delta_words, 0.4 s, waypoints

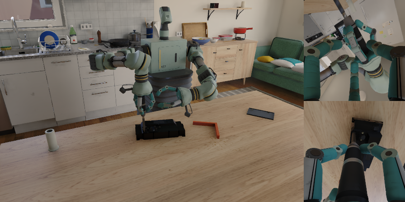R -43 461 923, 3 100 3, 25 -3 97, 23, tips 0 -23 145, 18 9 145, -15 7 143. L 38 424 939, -98 15 -15, 16 2 -99, 53, tips 0 35 147, 30 -17 146, -30 -17 147. Base. Camera 625, 0 41 91, 100 1 0

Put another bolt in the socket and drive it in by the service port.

R left 1 down 5 close 15t502523488i476480482m514491491 L right 0t500500500i500500500m500500500 B500500500
